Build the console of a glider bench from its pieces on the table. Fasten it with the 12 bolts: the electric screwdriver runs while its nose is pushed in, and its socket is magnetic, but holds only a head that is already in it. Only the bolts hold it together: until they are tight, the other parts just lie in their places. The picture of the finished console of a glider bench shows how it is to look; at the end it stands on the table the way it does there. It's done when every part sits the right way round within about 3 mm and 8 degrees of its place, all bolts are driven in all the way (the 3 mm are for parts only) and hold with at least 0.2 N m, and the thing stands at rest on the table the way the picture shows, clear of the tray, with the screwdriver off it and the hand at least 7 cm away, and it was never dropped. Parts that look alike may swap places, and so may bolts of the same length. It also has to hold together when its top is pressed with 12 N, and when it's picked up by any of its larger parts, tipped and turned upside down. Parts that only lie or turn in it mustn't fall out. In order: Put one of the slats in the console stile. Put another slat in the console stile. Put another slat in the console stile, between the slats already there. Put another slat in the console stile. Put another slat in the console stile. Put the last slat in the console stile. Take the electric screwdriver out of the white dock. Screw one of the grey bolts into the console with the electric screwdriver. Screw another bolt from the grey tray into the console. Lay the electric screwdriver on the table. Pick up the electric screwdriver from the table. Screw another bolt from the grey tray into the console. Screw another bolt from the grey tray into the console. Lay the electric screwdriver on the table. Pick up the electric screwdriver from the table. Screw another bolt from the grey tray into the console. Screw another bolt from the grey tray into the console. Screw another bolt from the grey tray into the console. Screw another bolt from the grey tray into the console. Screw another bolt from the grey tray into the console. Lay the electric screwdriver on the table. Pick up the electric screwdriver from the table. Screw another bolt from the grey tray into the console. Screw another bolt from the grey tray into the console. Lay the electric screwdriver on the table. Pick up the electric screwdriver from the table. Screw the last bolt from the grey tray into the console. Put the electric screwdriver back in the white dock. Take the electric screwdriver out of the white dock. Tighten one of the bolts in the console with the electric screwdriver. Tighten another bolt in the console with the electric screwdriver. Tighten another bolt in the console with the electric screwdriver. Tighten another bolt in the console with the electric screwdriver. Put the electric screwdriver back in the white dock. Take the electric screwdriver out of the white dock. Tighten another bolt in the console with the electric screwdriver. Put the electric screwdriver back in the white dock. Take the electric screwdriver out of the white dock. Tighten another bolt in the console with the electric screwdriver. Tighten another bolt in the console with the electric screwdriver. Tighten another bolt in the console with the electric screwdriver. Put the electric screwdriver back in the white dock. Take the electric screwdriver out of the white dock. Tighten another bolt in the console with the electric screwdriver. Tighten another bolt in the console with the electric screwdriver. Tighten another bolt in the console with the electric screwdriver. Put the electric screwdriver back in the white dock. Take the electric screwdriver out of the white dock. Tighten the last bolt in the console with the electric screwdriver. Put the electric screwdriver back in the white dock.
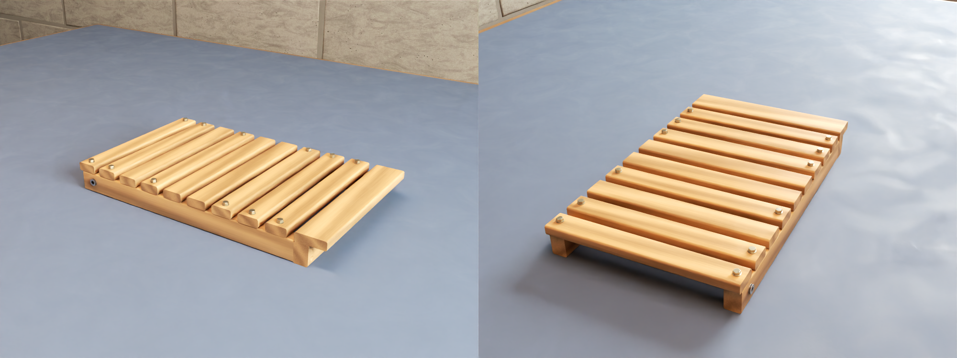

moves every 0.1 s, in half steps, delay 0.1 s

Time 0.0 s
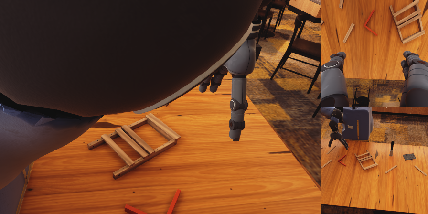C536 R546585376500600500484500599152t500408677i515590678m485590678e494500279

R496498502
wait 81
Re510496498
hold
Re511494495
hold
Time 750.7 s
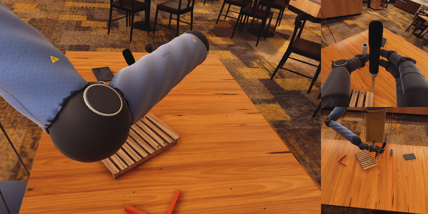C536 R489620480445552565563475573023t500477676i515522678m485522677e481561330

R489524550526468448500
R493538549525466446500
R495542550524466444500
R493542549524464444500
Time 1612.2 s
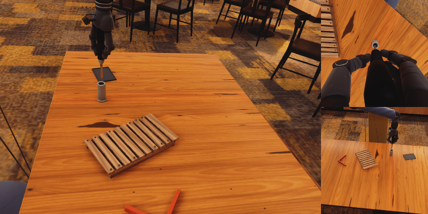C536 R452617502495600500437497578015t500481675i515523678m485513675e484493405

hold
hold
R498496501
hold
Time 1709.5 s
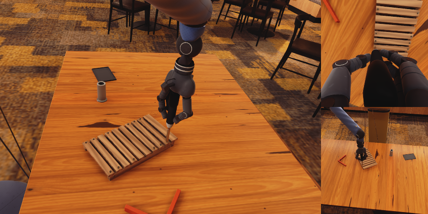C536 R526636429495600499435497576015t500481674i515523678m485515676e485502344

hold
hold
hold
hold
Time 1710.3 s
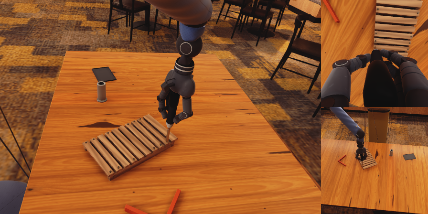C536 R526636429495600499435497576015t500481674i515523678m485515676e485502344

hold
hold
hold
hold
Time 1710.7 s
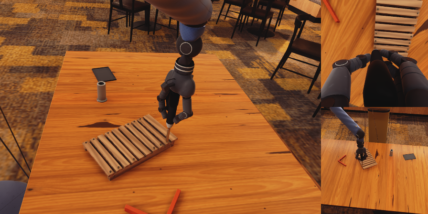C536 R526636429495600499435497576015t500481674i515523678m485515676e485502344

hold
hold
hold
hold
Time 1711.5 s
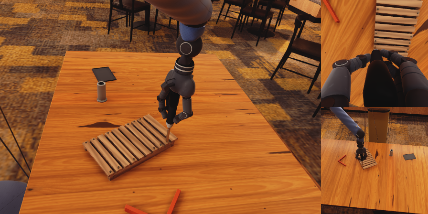C536 R526636429495600499435497576015t500481674i515523678m485515676e485502344

hold
hold
hold
hold
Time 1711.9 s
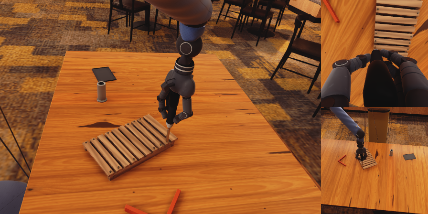C536 R526636429495600499435497576015t500481674i515523678m485515676e485502344

hold
hold
hold
hold
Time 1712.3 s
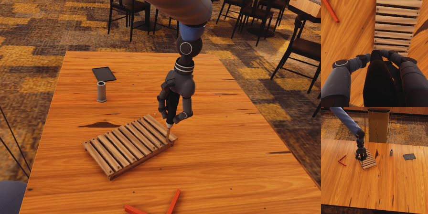C536 R526636429495600499435497576015t500481674i515523678m485515676e485502344

hold
hold
hold
hold
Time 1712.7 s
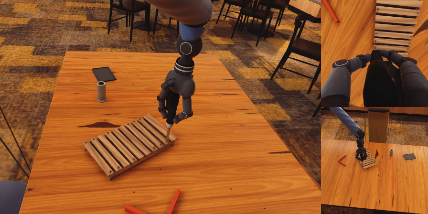C536 R526636429495600499435497576015t500481674i515523678m485515676e485502344

hold
hold
hold
hold
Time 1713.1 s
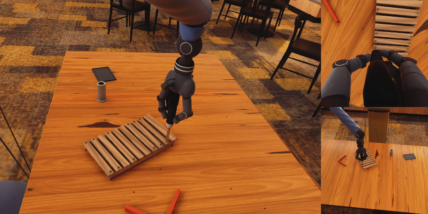C536 R526636429495600499435497576015t500481674i515523678m485515676e485502344

hold
hold
hold
Ri500480492
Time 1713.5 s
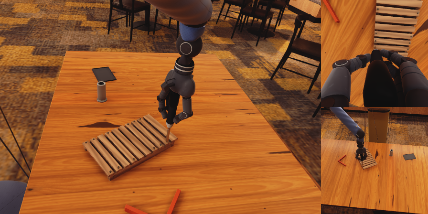C536 R526636429495600499435497576015t500481674i515523678m485515676e485502344

hold
hold
R496502502
R496508502
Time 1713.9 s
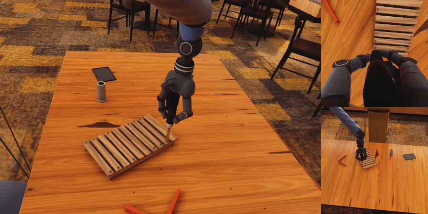C536 R526636429495600499435497576015t500481674i515523678m485515676e485502345

R496512502
R496514502
R496516502m500492497
R496516500
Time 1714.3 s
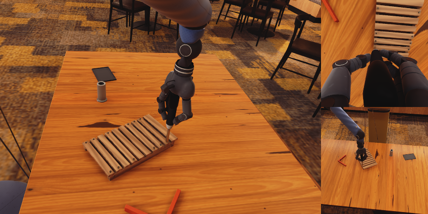C536 R526638429495600499435498576015t500481674i515523678m485515676e485503345

R496518500i500482494m500490496
R496520500
R496522500
R496522500
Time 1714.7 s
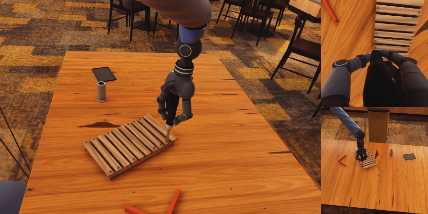C536 R526638430495600499435498576015t500482674i515523677m485515675e485504346

R496524500
hold
hold
hold
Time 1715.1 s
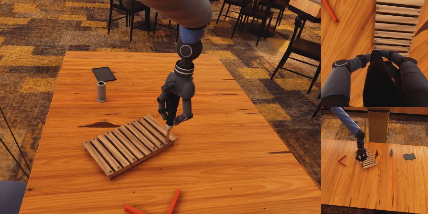C536 R526638430494600499435497576015t500482674i515523677m485515675e485504346

hold
hold
hold
R493524499
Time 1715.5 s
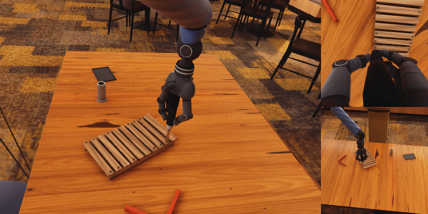C536 R526639430494600498435497576015t500482674i515523677m485515675e485504346

hold
hold
hold
hold
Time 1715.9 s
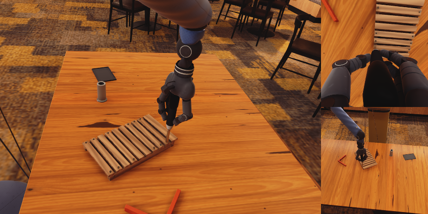C536 R526639430495600499435498576015t500482674i515523677m485515675e485504346

hold
hold
hold
R496522500
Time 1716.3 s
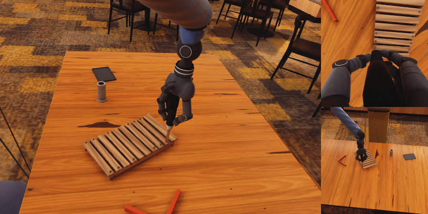C536 R526639430495600499435498576015t500482674i515523677m485515675e485504346

R496524500
hold
hold
hold
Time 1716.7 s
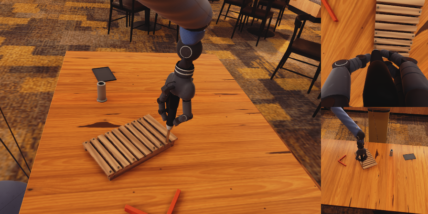C536 R526639430494600499435497576015t500482674i515523677m485515675e485504346

hold
hold
hold
R493524499
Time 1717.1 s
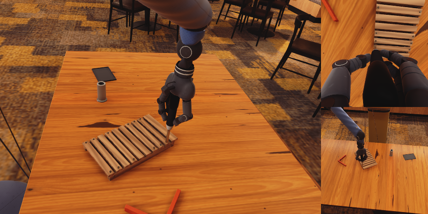C536 R526639430494600498435497576015t500482674i515524677m485515675e485504347

hold
hold
hold
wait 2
Re459678459
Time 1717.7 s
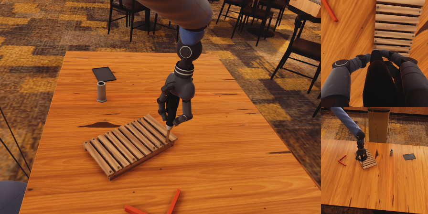C536 R526639430494600499435497576015t500482674i515524677m485515675e485504346

hold
hold
hold
R494518496
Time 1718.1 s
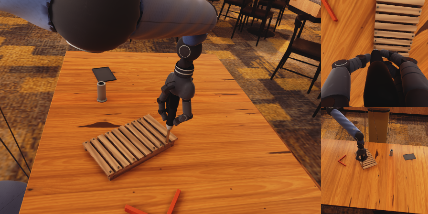C536 R526639430494600499435497576015t500481674i515523677m485514675e481524342

R493502499e504484498
R491492493502500495500e506460478
R480494483513500484500e488472427
R467498473522500475500
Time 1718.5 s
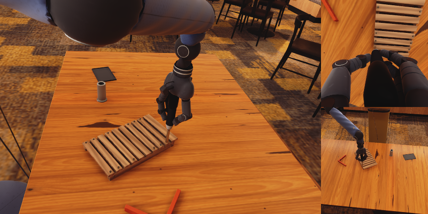C536 R526638429498600501435498576015t500482674i515524678m485515676e481520339

R463500468524500470500
R461506471524500470500
R465510474525500472500
R468510477522500475500
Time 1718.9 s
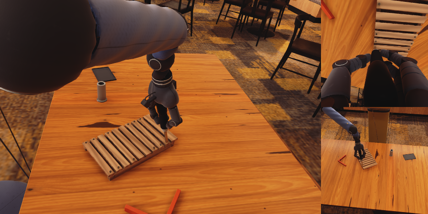C536 R518639423521595521434498575015t500481674i515524678m485515676e468524306

R476504484516500482500
R489494494e476504464
R500478504498500501500
R505472513491502508500
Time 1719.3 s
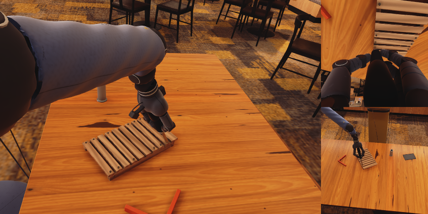C536 R516639421529592528434498575015t500481674i515524678m485515676e462526297

R498478520484502509500
R490486524477502508500
R487488530472502510500e558472599
R485488532469504509500e562460619
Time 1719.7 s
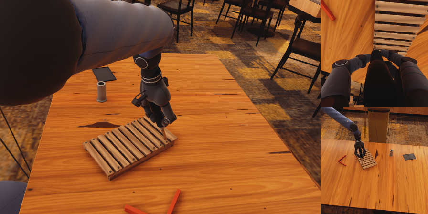C536 R515636424523596515435504576015t500481674i515524678m485515676e469522308

R486486534467504510500e559458629
R485490532467504510500e553456636
R485494532467504510500e546452644
R488494529468502507500e535454637
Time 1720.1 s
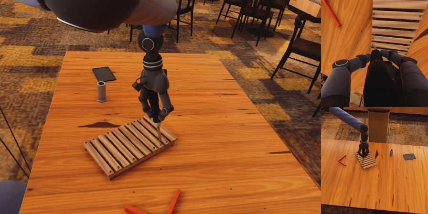C536 R512635430517598493436516575015t500481674i515524678m485515676e481513334

R490498524476502506500e521468611
R493500514484502504500e512482573
hold
hold
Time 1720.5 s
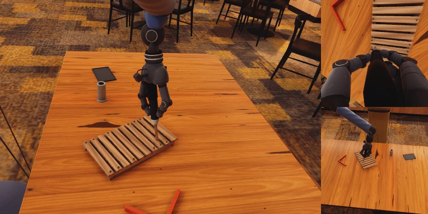C536 R511636434513597478436525573015t500481674i515524678m485515676e486505357

hold
hold
hold
hold
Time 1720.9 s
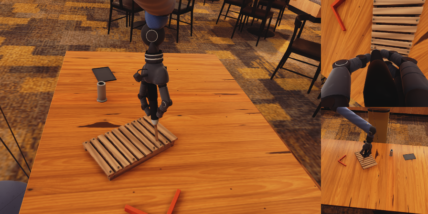C536 R511636434513597478436525573015t500481674i515524678m485515676e486505358

hold
R496496502
hold
hold
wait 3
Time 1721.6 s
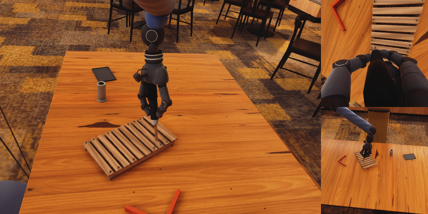C536 R511636434513597478436525573015t500481674i515524678m485515676e486505358

hold
hold
hold
hold
hold
hold
hold
Ri500481493
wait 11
R498496501
R504496498497500499500e502492510
R508496494e504482514
R508494494497502499500e503480512
R508494492e501482508
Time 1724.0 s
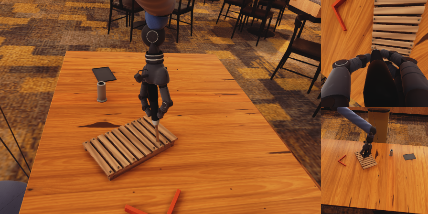C536 R512636433513596477436526572015t500481674i515524678m485515676e487503359

hold
hold
hold
R498494501
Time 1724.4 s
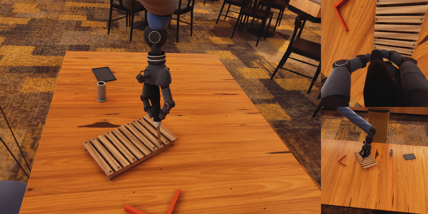C536 R514636432513596476437526573015t500481674i515524678m485515676e487501360

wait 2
R499496503
R499500503e501494508
R498502501e502488514
R499500503e502486514
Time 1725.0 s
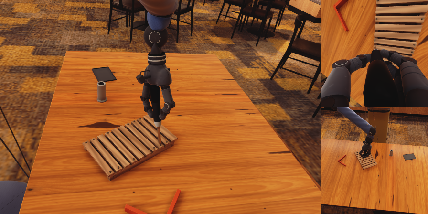C536 R514637432513596476437526573015t500481674i515524678m485515676e487499362

R498500501
R499500498e501498502
R502498495
R504498494
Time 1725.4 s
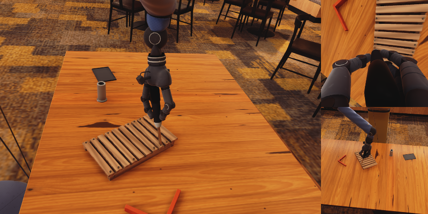C536 R514637432513596476437527573015t500482674i515524678m485514676e488497362

R504498494
R501500497
R504500494504500505500
R514496481514500513500
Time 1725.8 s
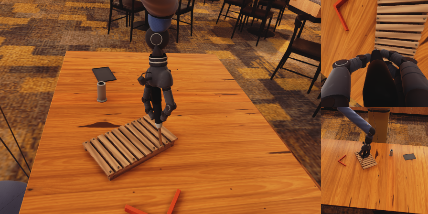C536 R515637431512597477436525573015t500482674i515524678m485514676e487497360

R522494471524502520500
R526496465527502523500
R521498474523502518500m500491497
R509500490513502510500
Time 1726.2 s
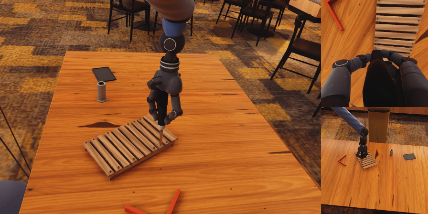C536 R520637425497600494435503576015t500481675i515524678m485514675e485499342

hold
hold
hold
hold
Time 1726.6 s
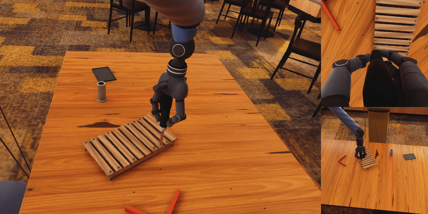C536 R520637425495600497436499576015t500481675i515523678m485514676e484499341

hold
hold
hold
hold
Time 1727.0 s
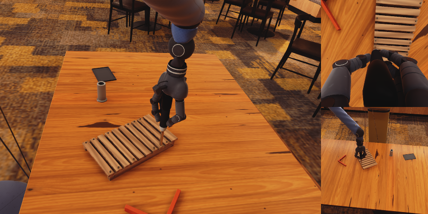C536 R520637425495600497436499576015t500481675i515524678m485514676e484499341

hold
hold
hold
hold
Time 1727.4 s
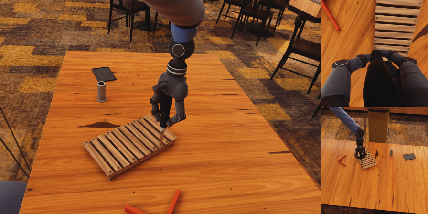C536 R520637425495600497436499576015t500481675i515524678m485514676e484499341

hold
hold
hold
hold
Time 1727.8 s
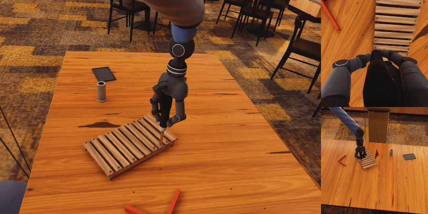C536 R520637425495600497436499576015t500481675i515524678m485514676e484499341

hold
hold
hold
hold
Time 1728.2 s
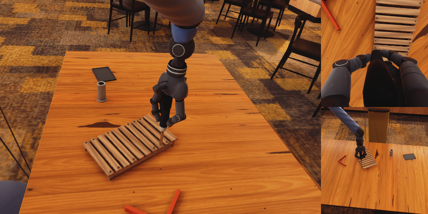C536 R520637425495600497436499576015t500481675i515524678m485514676e484499341

hold
hold
hold
hold
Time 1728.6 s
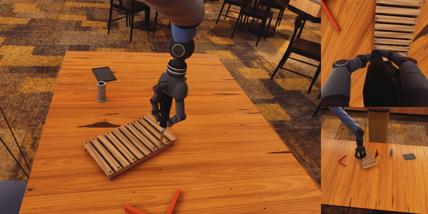C536 R520637425495600497436499576015t500481675i515524678m485514676e484499341

hold
hold
hold
hold
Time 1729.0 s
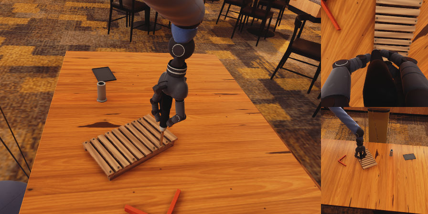C536 R520637425495600497436499576015t500481675i515524678m485514676e484499341

hold
hold
hold
hold
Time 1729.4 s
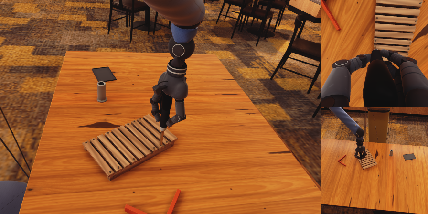C536 R520637425495600497436499576015t500481675i515524678m485514676e484499341

hold
hold
hold
hold
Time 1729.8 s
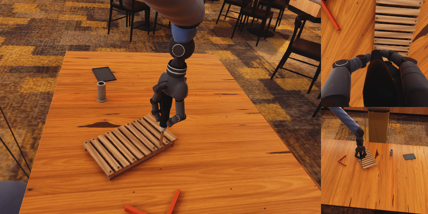C536 R520637425495600497436499576015t500481675i515524678m485514676e484499341

hold
hold
hold
hold
